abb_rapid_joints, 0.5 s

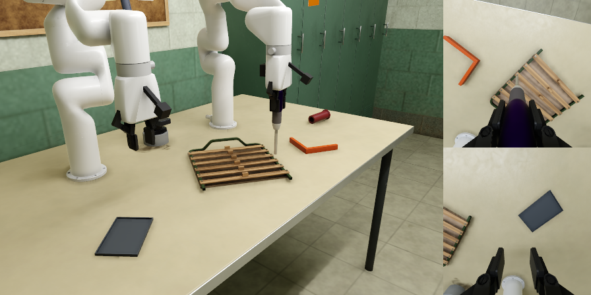R joints -20 -19 15 137 6 62 -8, 429 -351 220, 0 0 -100, 0 -100 0, 40. L joints 104 8 -80 117 8 61 30, 490 125 218, 2 1 -100, 17 -99 0, 36. Camera 1127 -812 512, -64 68 -37, 73 68 -2
T_ROB_R: MoveAbsJ [-19.5,-19.3,15.0,137.1,5.6,61.7,-8.2], vmax, fine, tool0;
T_ROB_R: g_MoveTo 40.0;
T_ROB_L: MoveAbsJ [103.7,7.6,-80.4,117.0,7.7,61.2,29.7], vmax, fine, tool0;
T_ROB_L: g_MoveTo 35.8;

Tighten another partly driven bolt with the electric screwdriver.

T_ROB_R: MoveAbsJ [-19.5,-19.4,15.0,137.2,5.6,61.7,-8.2], vmax, fine, tool0;
T_ROB_L: MoveAbsJ [101.6,9.1,-78.9,117.1,9.3,60.7,28.3], vmax, fine, tool0;
T_ROB_L: g_MoveTo 0.0;
